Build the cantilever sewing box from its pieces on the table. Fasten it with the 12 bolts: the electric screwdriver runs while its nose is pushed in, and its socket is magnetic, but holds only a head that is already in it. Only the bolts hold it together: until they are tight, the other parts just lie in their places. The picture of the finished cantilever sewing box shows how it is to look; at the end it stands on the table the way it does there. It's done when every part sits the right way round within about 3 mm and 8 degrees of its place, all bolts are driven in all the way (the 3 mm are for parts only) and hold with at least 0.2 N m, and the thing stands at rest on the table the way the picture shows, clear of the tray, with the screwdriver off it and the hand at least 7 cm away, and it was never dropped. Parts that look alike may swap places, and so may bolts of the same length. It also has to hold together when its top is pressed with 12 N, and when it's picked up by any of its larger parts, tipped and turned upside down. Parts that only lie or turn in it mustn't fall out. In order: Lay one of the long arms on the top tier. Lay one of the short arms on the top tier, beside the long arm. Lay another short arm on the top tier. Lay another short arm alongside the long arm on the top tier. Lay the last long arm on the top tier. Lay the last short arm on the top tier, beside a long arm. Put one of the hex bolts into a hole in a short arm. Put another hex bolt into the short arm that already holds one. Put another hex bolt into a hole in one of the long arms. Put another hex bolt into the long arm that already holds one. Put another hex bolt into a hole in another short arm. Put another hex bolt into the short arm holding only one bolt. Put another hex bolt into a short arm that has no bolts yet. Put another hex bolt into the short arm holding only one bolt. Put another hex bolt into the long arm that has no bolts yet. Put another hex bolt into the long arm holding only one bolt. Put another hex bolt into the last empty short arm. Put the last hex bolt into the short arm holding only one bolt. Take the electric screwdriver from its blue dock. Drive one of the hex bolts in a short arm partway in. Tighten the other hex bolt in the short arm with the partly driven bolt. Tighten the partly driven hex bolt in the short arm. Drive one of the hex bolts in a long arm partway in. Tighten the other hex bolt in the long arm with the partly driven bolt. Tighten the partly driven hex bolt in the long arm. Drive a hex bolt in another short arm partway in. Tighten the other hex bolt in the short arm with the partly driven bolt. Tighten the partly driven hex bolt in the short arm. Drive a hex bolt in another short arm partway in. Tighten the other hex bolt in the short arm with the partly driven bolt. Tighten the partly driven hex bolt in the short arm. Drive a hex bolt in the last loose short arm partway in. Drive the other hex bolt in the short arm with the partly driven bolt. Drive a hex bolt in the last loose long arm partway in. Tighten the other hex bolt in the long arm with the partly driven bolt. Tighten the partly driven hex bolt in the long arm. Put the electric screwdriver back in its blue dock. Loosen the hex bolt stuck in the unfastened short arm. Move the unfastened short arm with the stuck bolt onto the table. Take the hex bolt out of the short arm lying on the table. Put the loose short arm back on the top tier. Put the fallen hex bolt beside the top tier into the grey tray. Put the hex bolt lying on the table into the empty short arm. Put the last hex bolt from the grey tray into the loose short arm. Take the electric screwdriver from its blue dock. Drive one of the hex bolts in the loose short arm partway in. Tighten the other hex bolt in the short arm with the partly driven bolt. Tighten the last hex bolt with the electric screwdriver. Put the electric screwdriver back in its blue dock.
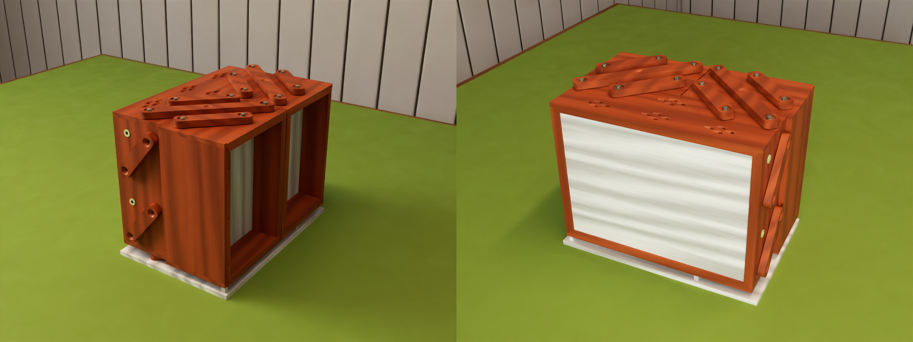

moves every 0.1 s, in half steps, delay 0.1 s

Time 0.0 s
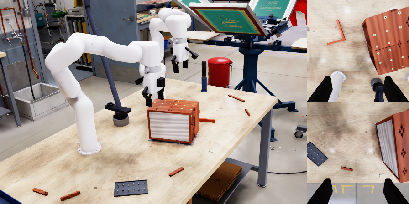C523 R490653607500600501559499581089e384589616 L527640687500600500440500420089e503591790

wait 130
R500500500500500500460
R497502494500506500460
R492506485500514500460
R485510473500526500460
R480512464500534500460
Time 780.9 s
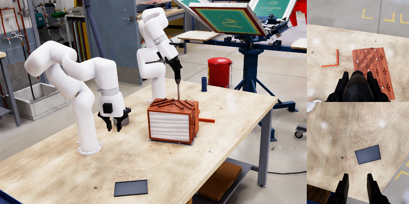C523 R447658557501600500598500478034e363594624 L521630668547586479455503411035e484590787

hold
hold
hold
hold
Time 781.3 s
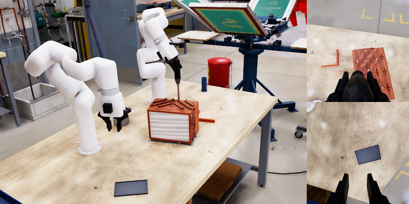C523 R447658557501600500598500478034e363594624 L521630668547586478455502411035e484590787

L500500500
L502502502
L504500502
hold
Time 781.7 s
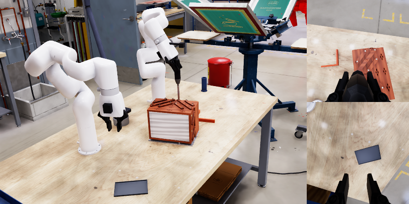C523 R447658557501600500598500478034e363594624 L521630668546586478455502411035e484590787

L500500498
L498500498
L496502498
hold
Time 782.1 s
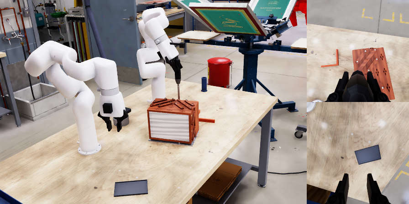C523 R447658557501600500598500478034e363594624 L522630668546586478455502411035e484590787

hold
L498500498
hold
hold
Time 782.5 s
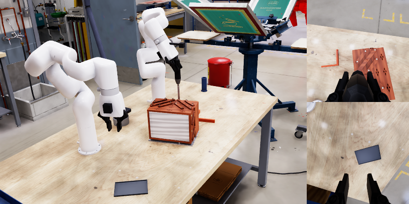C523 R447658557501600500598500478034e363594624 L521630668547586478455502411035e484590787

L498502500
hold
hold
hold
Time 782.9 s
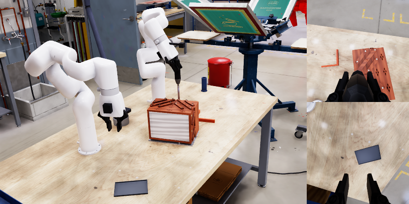C523 R447658557501600500598500478034e363594624 L521630668547586479455502411035e484590787

hold
hold
hold
hold
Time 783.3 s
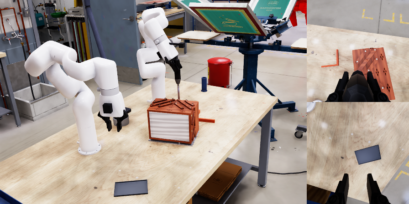C523 R447658557501600500598500478034e363594624 L521630668547586478455502411035e484590787

hold
hold
hold
hold
L498500500
